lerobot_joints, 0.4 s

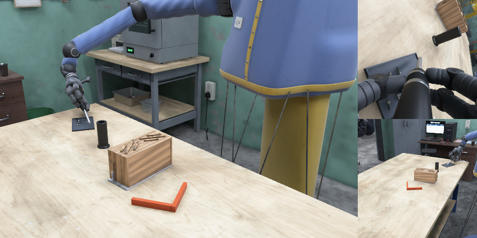R joints 77 66 -102 79 -48 59 49, 724 -434 69, -6 88 -47, 46 44 77, 16, tips 0 -24 159, 15 18 159, -15 11 159. Torso joints 691. Base. Camera 939 1100 593, -39 -85 -37, -91 41 0
{"j1.pos": 77.2, "j2.pos": 65.5, "j3.pos": -102.5, "j4.pos": 79.5, "j5.pos": -47.6, "j6.pos": 59.0, "j7.pos": 49.5, "grip.pos": 11, "thumb_x.pos": 0.0, "thumb_y.pos": -24.0, "thumb_z.pos": 158.8, "index_x.pos": 15.2, "index_y.pos": 18.1, "index_z.pos": 158.6, "middle_x.pos": -15.2, "middle_y.pos": 10.9, "middle_z.pos": 159.4, "t1.pos": 690.6, "forward.pos": 0.0, "left.pos": 0.0, "turn_left.pos": 0.0}

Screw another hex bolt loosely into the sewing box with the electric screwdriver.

{"j1.pos": 77.3, "j2.pos": 65.5, "j3.pos": -102.5, "j4.pos": 79.5, "j5.pos": -47.7, "j6.pos": 59.0, "j7.pos": 49.5, "grip.pos": 1, "thumb_x.pos": 0.0, "thumb_y.pos": -11.9, "thumb_z.pos": 153.5, "index_x.pos": 15.2, "index_y.pos": 4.3, "index_z.pos": 150.9, "middle_x.pos": -15.2, "middle_y.pos": 5.1, "middle_z.pos": 156.2, "t1.pos": 690.7, "forward.pos": 0.0, "left.pos": 0.0, "turn_left.pos": 0.0}
